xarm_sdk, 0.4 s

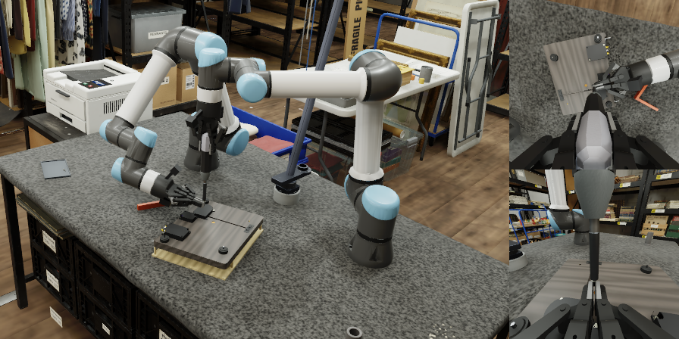R 422 -39 119, -48 85 -22, 87 50 1, 2. L 408 -22 325, 2 2 -100, 18 -98 -2, 32. Camera 1482 1122 1032, -67 -59 -44, -69 72 9
right.set_servo_cartesian([421.8, -39.0, 119.0, 176.5, -77.1, 123.3])
right.set_gripper_position(19)
left.set_servo_cartesian([408.2, -22.3, 325.4, -179.0, -1.2, 10.5])
left.set_gripper_position(321)

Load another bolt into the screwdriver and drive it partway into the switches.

right.set_servo_cartesian([421.5, -39.0, 118.9, 176.8, -77.0, 123.0])
right.set_gripper_position(2)
left.set_servo_cartesian([408.0, -22.3, 326.0, -179.1, -1.3, 35.5])
left.set_gripper_position(222)
